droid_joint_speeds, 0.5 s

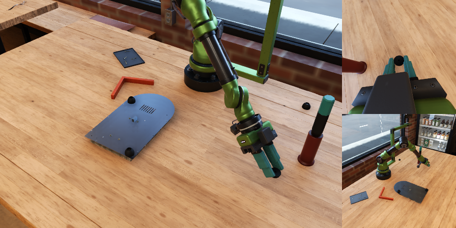R joints -8 45 42 111 -28 -4 -14, 341 413 56, 19 70 -69, 97 -26 0, 27. Camera 968 527 720, -63 -45 -63, -58 81 0

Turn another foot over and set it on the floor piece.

[0.11, -0.30, 0.08, -0.24, -0.27, 1.57, -0.48, 1.00]
